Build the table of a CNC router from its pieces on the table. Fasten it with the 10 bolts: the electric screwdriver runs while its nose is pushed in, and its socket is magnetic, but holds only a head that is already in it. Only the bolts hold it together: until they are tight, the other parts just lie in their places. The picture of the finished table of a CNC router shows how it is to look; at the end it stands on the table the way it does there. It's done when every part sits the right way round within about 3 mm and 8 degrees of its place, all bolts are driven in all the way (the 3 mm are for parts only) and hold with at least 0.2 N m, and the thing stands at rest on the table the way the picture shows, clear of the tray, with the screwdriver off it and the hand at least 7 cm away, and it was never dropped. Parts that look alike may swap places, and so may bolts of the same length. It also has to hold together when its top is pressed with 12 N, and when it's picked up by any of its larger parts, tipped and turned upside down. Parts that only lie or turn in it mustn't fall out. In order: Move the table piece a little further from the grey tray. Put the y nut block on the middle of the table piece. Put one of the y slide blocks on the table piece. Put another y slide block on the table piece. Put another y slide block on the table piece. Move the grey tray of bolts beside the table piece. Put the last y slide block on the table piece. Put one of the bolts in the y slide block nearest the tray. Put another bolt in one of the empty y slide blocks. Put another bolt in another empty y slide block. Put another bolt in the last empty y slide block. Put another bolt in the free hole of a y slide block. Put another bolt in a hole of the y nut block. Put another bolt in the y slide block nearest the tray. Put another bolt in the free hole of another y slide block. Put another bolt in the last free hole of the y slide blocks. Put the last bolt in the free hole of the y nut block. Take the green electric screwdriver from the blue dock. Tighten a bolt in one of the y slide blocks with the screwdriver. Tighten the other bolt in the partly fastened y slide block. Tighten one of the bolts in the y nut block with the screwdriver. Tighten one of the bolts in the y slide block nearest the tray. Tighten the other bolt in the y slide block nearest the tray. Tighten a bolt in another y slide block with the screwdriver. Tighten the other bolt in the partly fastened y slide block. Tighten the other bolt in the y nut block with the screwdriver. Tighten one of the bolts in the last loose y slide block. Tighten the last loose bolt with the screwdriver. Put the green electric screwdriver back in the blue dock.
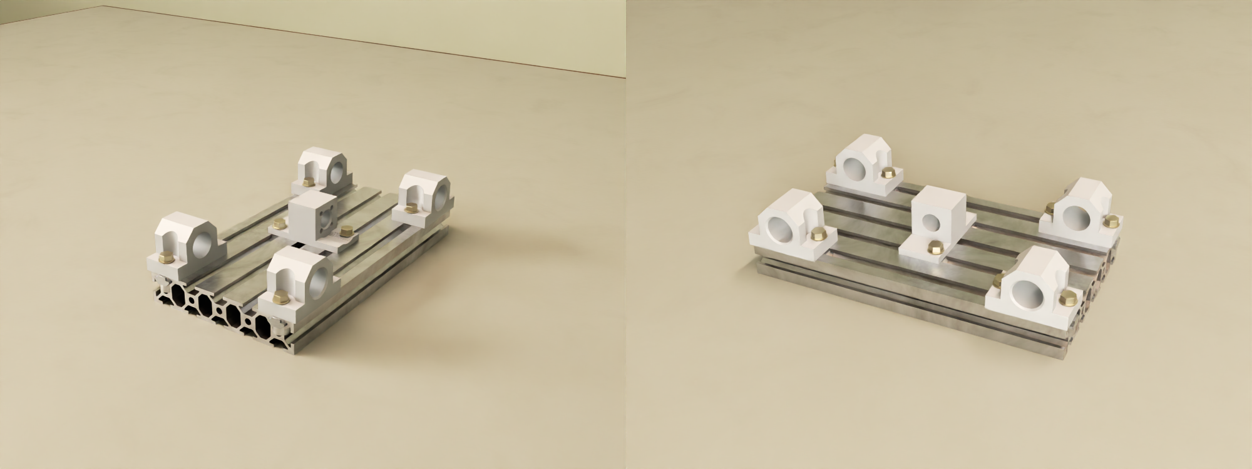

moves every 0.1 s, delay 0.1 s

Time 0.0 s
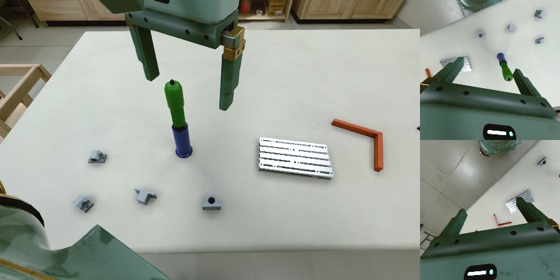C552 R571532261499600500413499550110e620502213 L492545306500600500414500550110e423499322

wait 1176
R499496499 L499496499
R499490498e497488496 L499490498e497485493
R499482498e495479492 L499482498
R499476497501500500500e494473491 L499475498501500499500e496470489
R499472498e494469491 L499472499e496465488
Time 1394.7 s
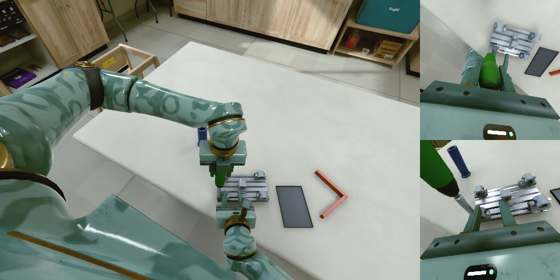C552 R518667322500546589600500500039e564612225 L508633323499600500600501500036e438566335

hold
hold
hold
hold
hold
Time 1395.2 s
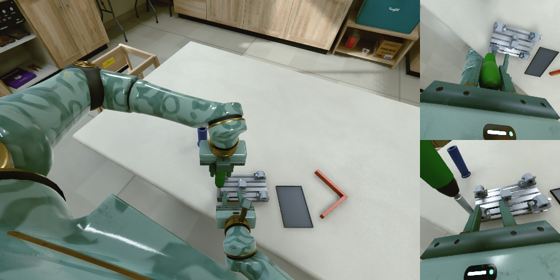C552 R518667322501546589600500500039e564612225 L508633323499600500600501500036e438566335

hold
hold
hold
hold
hold
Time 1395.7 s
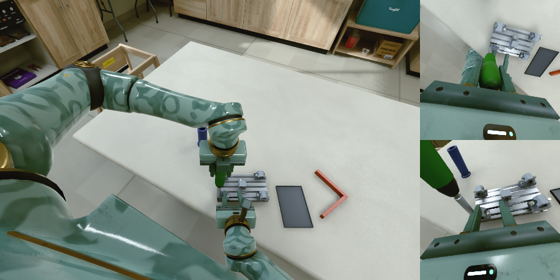C552 R518667322501546589600500500039e564612225 L508633323499600500600501500036e438566335

hold
hold
hold
hold
hold
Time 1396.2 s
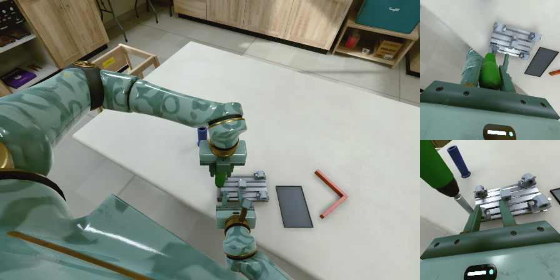C552 R518667322501546589600500500039e564612225 L508633323499600500600501500036e438566335

hold
hold
hold
hold
hold
hold
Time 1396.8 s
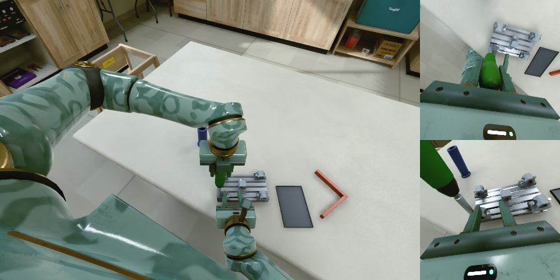C552 R518667322501546589600500500039e564612225 L508633323499600500600501500036e438566335

hold
hold
hold
hold
hold
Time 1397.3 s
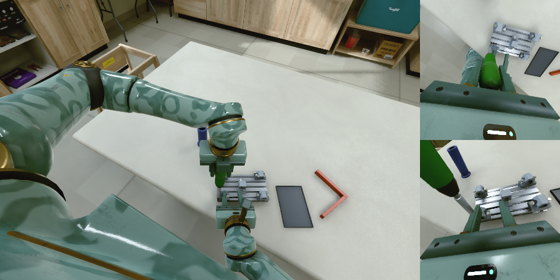C552 R518667322501546589600500500039e564612225 L508633323499600500600501500036e438566335

hold
hold
hold
hold
hold
hold
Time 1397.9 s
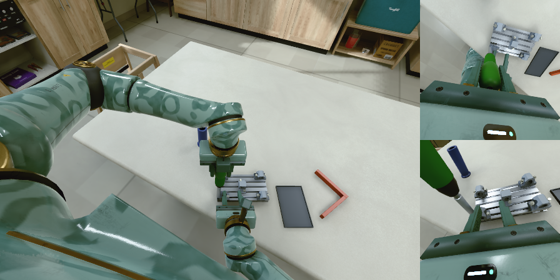C552 R518667322501546589600500500039e564612225 L508633323499600500600501500036e438566335

hold
hold
L500501500
L499494501
L499488501
